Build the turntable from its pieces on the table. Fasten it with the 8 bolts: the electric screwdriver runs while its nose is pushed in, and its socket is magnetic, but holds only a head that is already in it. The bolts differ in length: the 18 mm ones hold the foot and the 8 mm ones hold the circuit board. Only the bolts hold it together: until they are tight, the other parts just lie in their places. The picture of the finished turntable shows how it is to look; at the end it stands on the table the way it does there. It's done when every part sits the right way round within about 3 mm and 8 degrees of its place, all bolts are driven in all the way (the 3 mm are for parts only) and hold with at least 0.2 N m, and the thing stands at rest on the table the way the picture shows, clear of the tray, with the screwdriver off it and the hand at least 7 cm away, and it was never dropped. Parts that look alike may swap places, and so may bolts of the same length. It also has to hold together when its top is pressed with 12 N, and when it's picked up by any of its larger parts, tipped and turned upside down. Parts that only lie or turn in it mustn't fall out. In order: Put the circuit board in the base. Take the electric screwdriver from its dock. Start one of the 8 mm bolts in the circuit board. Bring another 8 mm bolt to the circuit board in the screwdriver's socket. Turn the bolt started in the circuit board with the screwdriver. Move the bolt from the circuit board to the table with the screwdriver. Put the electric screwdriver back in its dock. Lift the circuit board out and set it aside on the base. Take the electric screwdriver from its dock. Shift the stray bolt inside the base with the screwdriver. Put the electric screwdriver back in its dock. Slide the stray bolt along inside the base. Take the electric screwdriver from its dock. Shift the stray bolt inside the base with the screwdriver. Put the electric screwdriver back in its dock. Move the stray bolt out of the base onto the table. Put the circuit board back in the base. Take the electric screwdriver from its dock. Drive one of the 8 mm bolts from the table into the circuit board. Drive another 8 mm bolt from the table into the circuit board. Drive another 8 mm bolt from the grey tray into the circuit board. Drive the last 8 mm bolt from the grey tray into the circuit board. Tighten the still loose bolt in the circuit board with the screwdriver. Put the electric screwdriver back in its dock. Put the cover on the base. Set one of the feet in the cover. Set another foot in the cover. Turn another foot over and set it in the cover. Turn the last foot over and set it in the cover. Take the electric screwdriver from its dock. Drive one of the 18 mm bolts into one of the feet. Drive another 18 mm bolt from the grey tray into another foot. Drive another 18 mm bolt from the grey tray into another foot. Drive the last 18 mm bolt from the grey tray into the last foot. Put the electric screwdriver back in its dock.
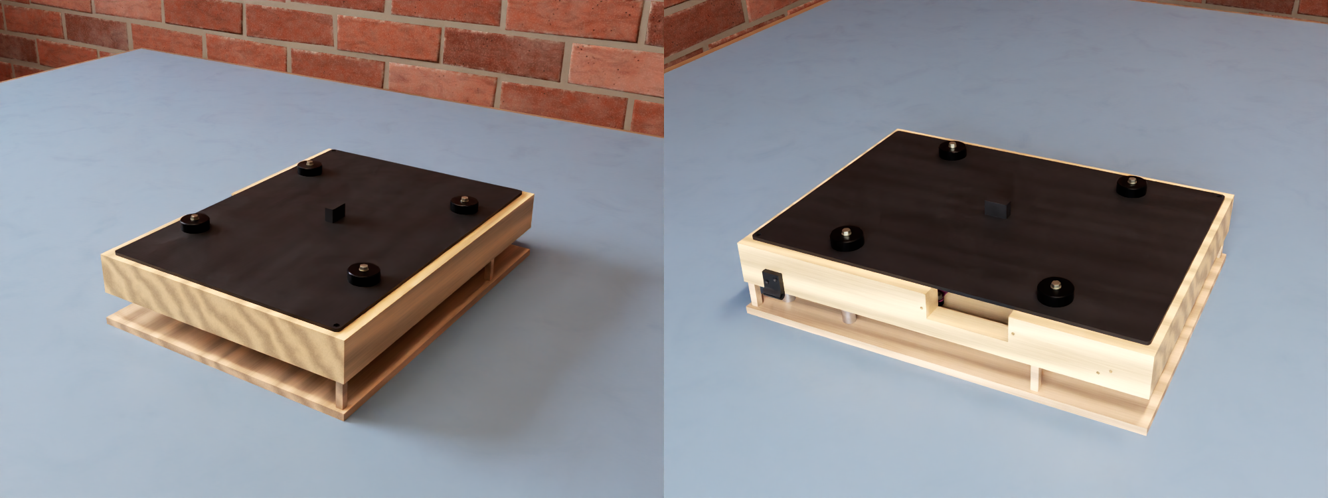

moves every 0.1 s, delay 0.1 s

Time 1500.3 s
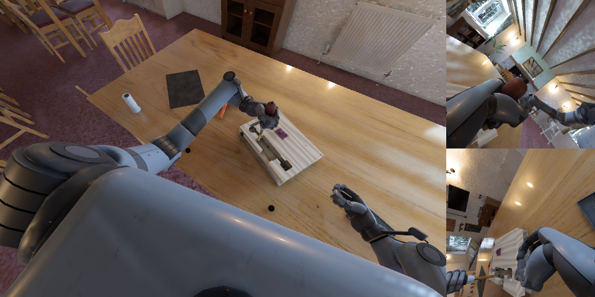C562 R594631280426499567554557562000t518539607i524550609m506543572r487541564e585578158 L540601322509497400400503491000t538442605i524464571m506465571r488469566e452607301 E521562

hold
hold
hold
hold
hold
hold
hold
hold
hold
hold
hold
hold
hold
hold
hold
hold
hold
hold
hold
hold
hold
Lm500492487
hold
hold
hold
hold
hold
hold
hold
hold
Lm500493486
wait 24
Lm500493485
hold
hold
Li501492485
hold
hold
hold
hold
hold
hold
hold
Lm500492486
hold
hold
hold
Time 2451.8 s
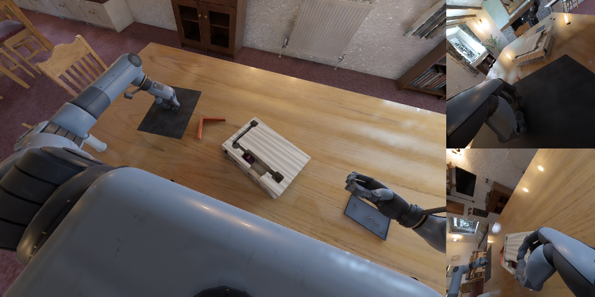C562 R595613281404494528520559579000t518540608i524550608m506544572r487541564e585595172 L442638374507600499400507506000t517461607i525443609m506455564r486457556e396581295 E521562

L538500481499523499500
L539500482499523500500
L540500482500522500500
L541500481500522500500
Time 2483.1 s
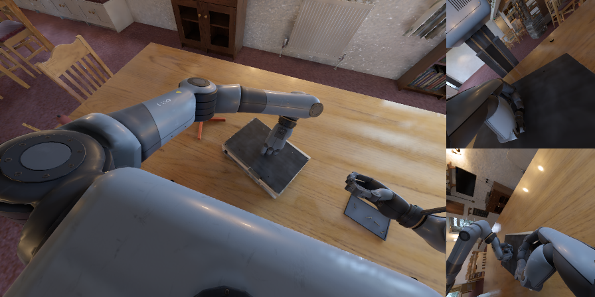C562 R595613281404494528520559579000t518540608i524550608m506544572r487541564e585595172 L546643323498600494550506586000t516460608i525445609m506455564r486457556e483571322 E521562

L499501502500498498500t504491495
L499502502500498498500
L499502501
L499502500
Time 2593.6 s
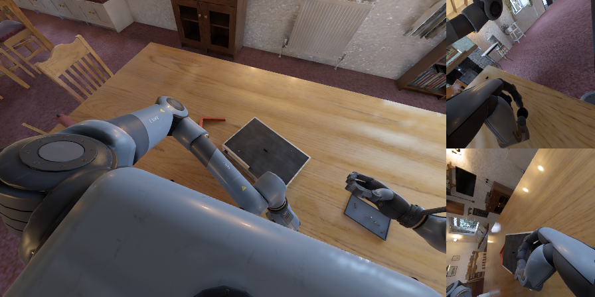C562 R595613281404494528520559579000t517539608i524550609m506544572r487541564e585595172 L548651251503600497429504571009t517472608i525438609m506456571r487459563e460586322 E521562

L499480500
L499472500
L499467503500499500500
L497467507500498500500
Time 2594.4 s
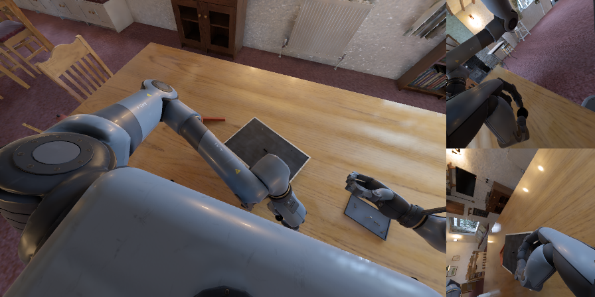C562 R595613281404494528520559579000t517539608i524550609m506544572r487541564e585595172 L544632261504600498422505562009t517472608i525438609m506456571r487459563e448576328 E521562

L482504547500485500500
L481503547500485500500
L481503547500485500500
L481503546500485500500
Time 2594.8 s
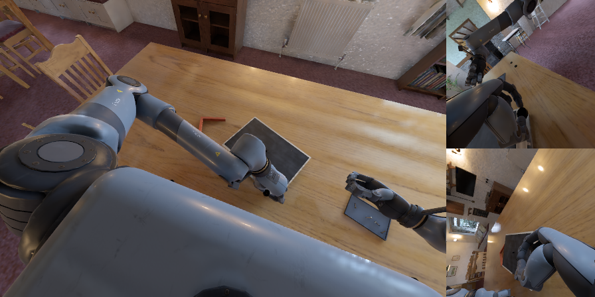C562 R595613281404494528520559579000t517539608i524550609m506544572r487541564e585595172 L536634281504600498410505542009t517472608i525438609m506456571r487459563e429571326 E521562

L481505545500484501500
L481505545500484500500
L480503544500485500500
L480501544501485500500
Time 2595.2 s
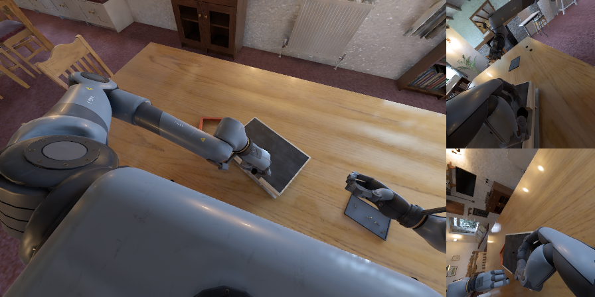C562 R595613281404494528520559579000t517539608i524550609m506544572r487541564e585595172 L527635302505600499402505519009t517472608i525438609m506456571r487459563e415566321 E521562

L481501542501485500500
L483502538500487500500
L487502530500490501500
L491501520500493501500
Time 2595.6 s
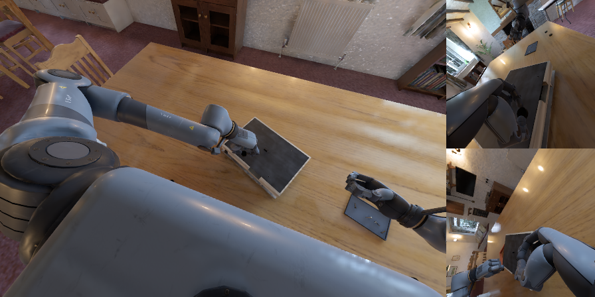C562 R595613281404494528520559579000t517539608i524550609m506544572r487541564e586595172 L520636320505600500400505499009t517472608i525438609m506456571r487459563e408562317 E521562

L496500511500496500500
hold
L500500500501500500500
hold
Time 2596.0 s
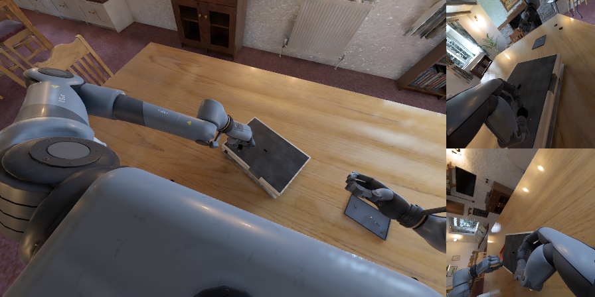C562 R595613281404494528520559579000t517539608i524550609m506544572r487541564e585595172 L518636324505600500400505493009t517472608i525438609m506456571r487459563e407561317 E521562

hold
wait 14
L499501500
L499504500
L500508500
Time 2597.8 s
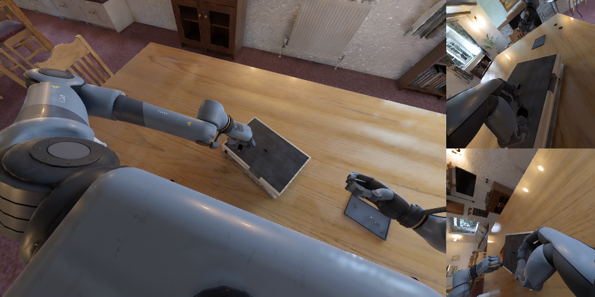C562 R595613281404494528520559579000t517539608i524550609m506544572r487541564e585595172 L518636324505600501400505494009t517472608i525438609m506456571r487459563e407562317 E521562

L500512500i500502500
L500514500t500499500r500500501e503506500
L499512499m500501501
L499509499
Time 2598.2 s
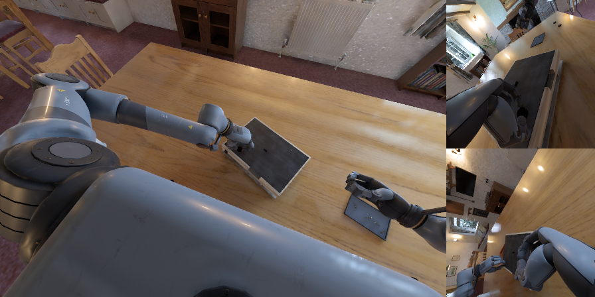C562 R595613281404494528520559579000t517539608i524550609m506544572r487541564e585595172 L518642324504600501400505494009t517472608i525438610m506456571r487459564e408565316 E521562

L499506499t500499499
L500503501
hold
hold
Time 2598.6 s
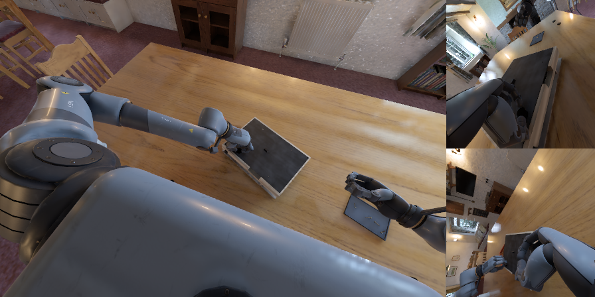C562 R595613281404494528520558579000t517539608i524551609m506544572r487541564e585595172 L518644324505600501400505494008t517472607i525439609m506457572r487459564e408566317 E521562

Lt500499500
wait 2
Li500499500m500500501r500500501
Lt500500499i500498500
Lt500502500i500496500
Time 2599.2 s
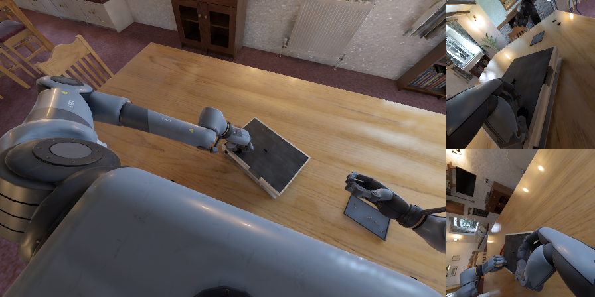C562 R595613281404494528520559579000t517539608i524551609m506544572r487541564e585595172 L518644324505600501400505494008t517472607i525438609m506457573r487459565e408566316 E521562

Lt500506501i501494500m500500501r500500501
Lt500505501
Lt500502500
Lm500499501r500500501
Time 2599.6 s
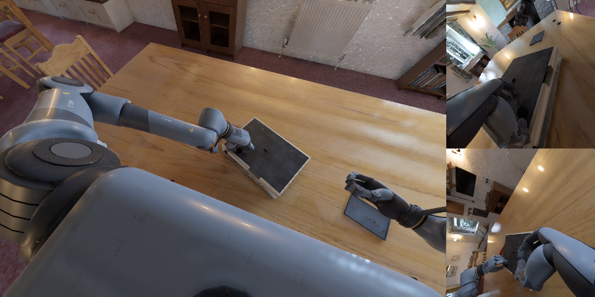C562 R595613281404494528520559579000t517539608i524550609m506544572r487541564e585595172 L518644324505600501400505494016t517476608i526432609m506456574r487459566e408566316 E521562

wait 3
L500499500
L500497499
L500493500
L499487501
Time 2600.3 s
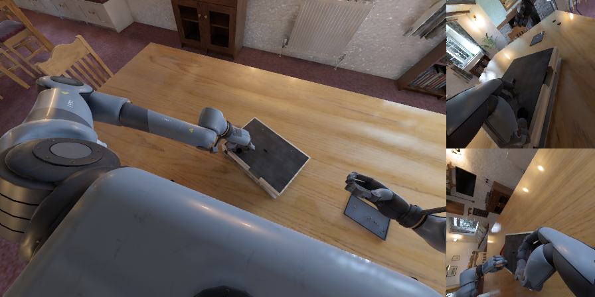C562 R595613281404494528520559579000t517539608i524550609m506544572r487541564e585595172 L518643323505600501400505494016t517476608i526432609m506456575r487459567e408565316 E521562

L500484501
L500486500
L500490500
hold
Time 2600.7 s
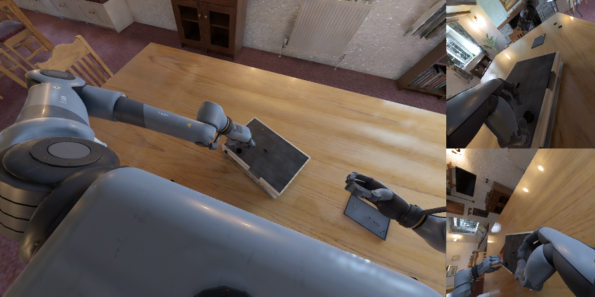C562 R595613281404494528520559579000t517539608i524550609m506544572r487541564e585595172 L518637324505600501400505494016t517476608i526432609m506456575r487459567e407561317 E521562

hold
hold
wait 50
Le504489506
Le508478511
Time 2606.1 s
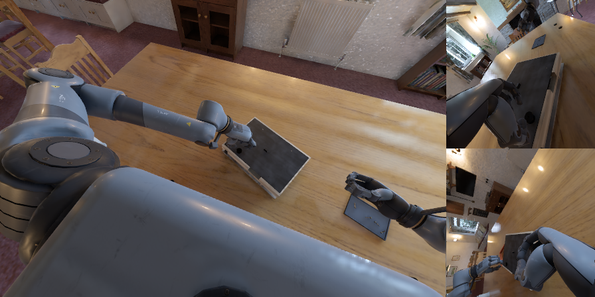C562 R595613281404494528520559579000t517539608i524550609m506544572r487541564e585595172 L518637324505600501400505494016t517476608i526432609m506456575r487459567e408559318 E521562

Le510475511
Le510477510
Le511478510
Le511479509
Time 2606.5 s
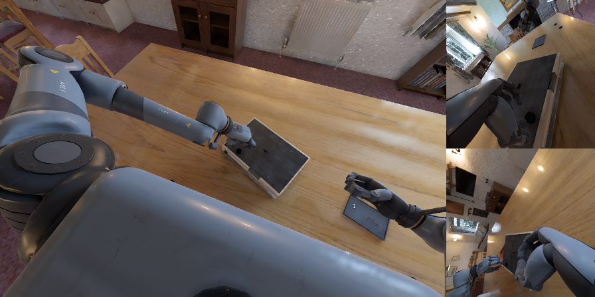C562 R595614281404494528520559579000t517539608i524550609m506544572r487541564e585595172 L518637324505600501400505494016t517476608i526432609m506456575r487459567e412549323 E521562

Le511480508
Le512482507
Le512483506
Re500502500 L500500500e511485505
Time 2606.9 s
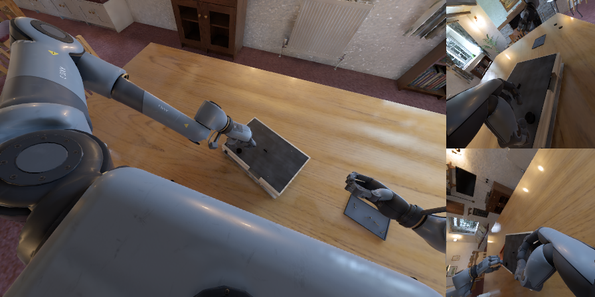C562 R595614281404494528520559579000t517539608i524550609m506544572r487541564e585596172 L518637324505600501400505494016t517476608i526432609m506456575r487459567e417542326 E521562

Le511486505
Le511487505
Le510490503
Le509491503
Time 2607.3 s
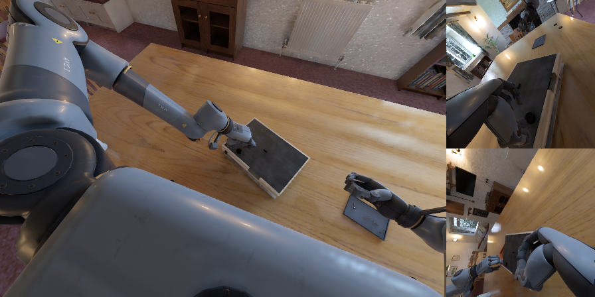C562 R595614281404494528520559579000t517539608i524550609m506544572r487541564e585596172 L518637324505600501400505494016t517476608i526432609m506456575r487459567e422537327 E521562

Le508491503
Le509492503
L499500499
L498495499
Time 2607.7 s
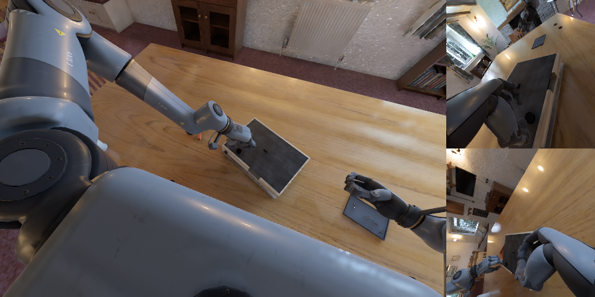C562 R595614281404494528520559579000t517539608i524550609m506544572r487541564e585595172 L518637324505600501400505494016t517476608i526432609m506456575r487459567e425533328 E521562

L495492497499501500500
L488492494500502500500
L478496490500503500500
L467502487500505500500
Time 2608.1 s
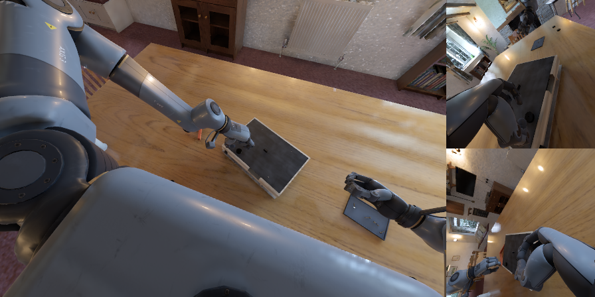C562 R595614281404494528520559579000t517539608i524550609m506544572r487541564e585595172 L514635322505600501400505496016t517476608i526432609m506456575r487459567e419530325 E521562

L459508485500506500500
L455511483500507500500
L456512482499507500500
L459511482499507501500
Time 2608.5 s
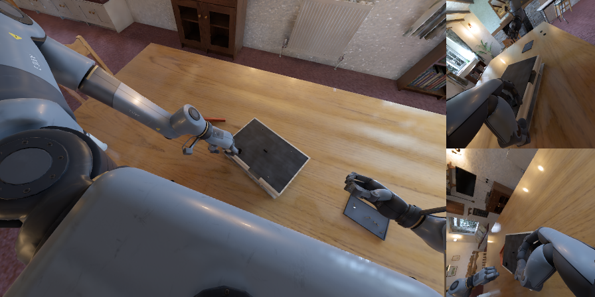C562 R595614281404494528520559579000t517539608i524550609m506544572r487541564e585595172 L496638315505600501400505505016t517476608i526432609m506456575r487459567e403533314 E521562

L459510482499507501500e470506466
Re500502499 L458511483500506500500
L456513482500506501500
L457511483499507500500
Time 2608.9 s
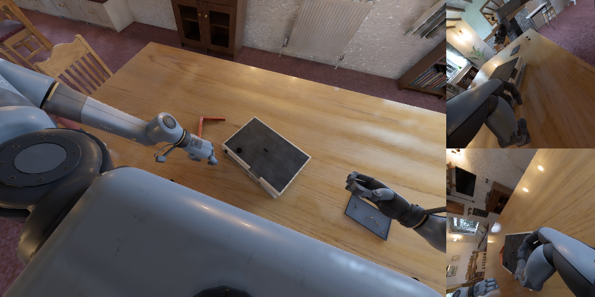C562 R595613281404494528520559579000t517539608i524550609m506544572r487541564e585595172 L477642306505600500401505515016t517476608i526432609m506456575r487459567e390533298 E521562

L458512484499507500500
L458512483500507501500
L459512481500506501500
L461511483500506500500
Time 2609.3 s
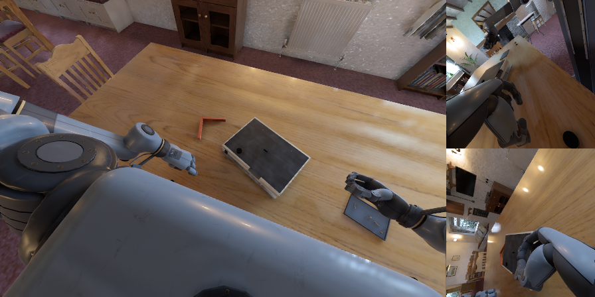C562 R595614281404494528520559579000t517539608i524550609m506544572r487541564e585595172 L460646300505600499403505524016t517476608i526432609m506456575r487459567e386531290 E521562

L467509486500505500500
L477507491500503501500
L486505495500502501500
L495502498
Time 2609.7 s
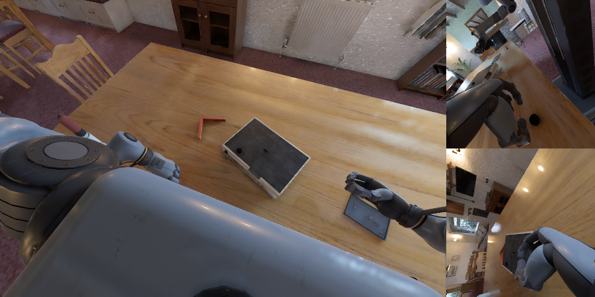C562 R595613281404494528520558579000t517539608i524550609m506544572r487541564e585595172 L445651293504600499405504532016t517476608i526432609m506456575r487459567e385528285 E521562

hold
L500500500
hold
hold
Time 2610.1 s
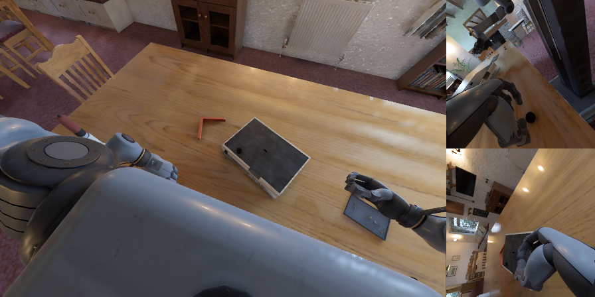C562 R595613281404494528520559579000t517539608i524550609m506544572r487541564e585595172 L444651293504600499405504532016t517476608i526432609m506456575r487459567e385528284 E521562

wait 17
L500502500
L500506500
L500511500
L501517500
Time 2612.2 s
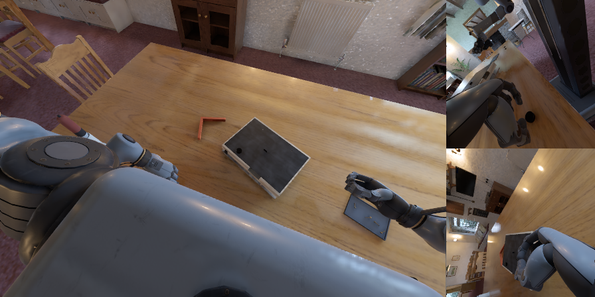C562 R595613281404494528520559579000t517539608i524550609m506544572r487541564e585595172 L444653293504600499405504532016t517476608i526432609m506456575r487459567e385530287 E521562

L501519500
L501516500
L501511500
L502508500
